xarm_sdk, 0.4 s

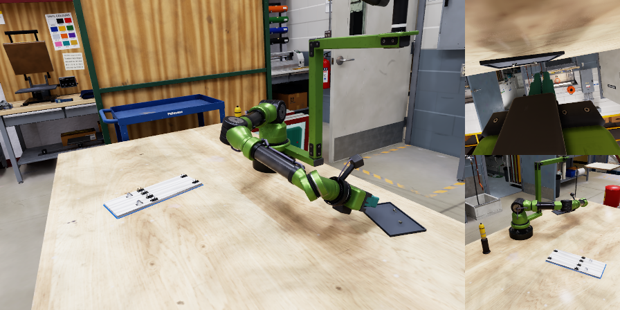R -1 477 52, -89 -3 -45, 3 -100 0, 6. Camera 621 1013 473, -38 -86 -33, -90 43 -8
arm.set_servo_cartesian([-0.6, 476.7, 51.9, 179.7, 63.1, 1.7])
arm.set_gripper_position(56)

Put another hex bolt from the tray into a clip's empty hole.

arm.set_servo_cartesian([67.9, 448.6, 56.2, 179.3, 48.1, -37.0])
arm.set_gripper_position(2)
